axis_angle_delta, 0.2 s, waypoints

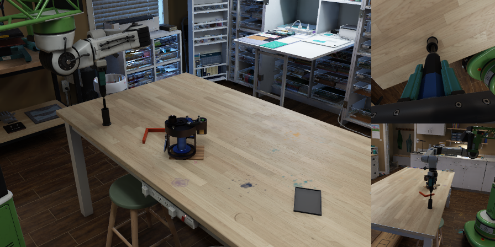R 765 255 243, 0 0 -100, -52 -85 0, 32. Base. Camera -538 -1094 896, 75 49 -44, 54 -84 -2

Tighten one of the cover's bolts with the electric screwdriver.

position: -0.5 -1.9 2.5; rotation: 0.00 0.01 -1.00 3.1; gripper: 0.0
base: 0.0 0.0 0.0
